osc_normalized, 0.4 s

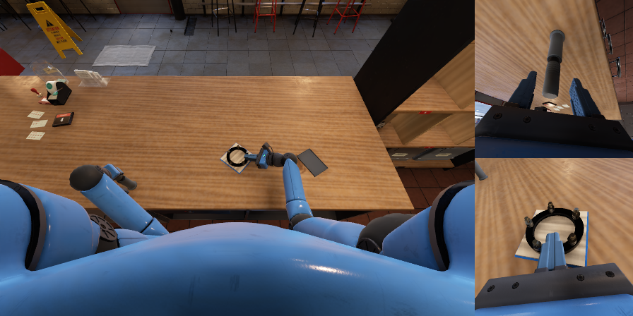R 525 -52 42, 32 83 -45, 93 -36 0, 0. L 349 508 194, 34 36 -87, -73 68 0, 58. Base. Head 0 62. Camera 94 0 846, 47 0 -88, 0 -100 0

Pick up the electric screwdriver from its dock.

[0.000, 0.000, 0.000, 0.000, 0.000, 0.000, 1.00, 0.019, 0.019, -0.027, 0.000, 0.000, 0.000, -0.24, 0.000, 0.000, 0.000, 0.000, 0.000]
